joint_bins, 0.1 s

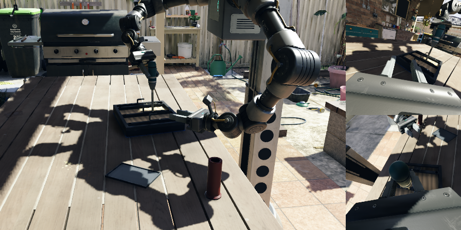R joints 78 18 -103 96 -41 25 -135, 397 38 214, -45 62 -64, 81 58 -1, 36. L joints -22 60 -55 103 45 31 -140, 312 323 131, 81 -58 -2, -58 -81 1, 40. Torso joints 837. Base. Camera 407 1458 543, -7 -94 -34, -100 7 2

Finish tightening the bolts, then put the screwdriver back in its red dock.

128 128 128 128 128 128 128 61 128 128 128 128 128 128 128 94 128 128 128 128
